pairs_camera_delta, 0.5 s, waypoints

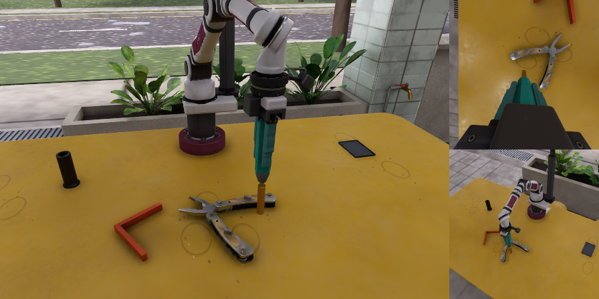R 77 15 647, -2 88 48, -31 -46 83, 30. Camera 548, 0 -88 -48

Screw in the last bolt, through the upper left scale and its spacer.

position x=-36 y=+45 z=-42 rotation rx=-0.4 ry=-26.0 rz=-14.6 grip=-30
